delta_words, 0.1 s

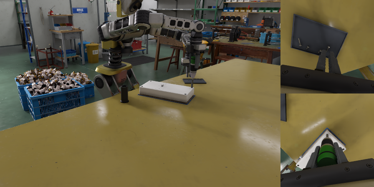R 300 305 1235, 0 100 0, 46 0 -89, 36. L 341 451 1526, 0 100 -1, -100 0 -9, 10. Base. Camera 490, 0 36 93, 100 0 0

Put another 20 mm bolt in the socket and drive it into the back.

R down 4 near 1 tipaway 0 close 10 L right 0 open 1 B500500500
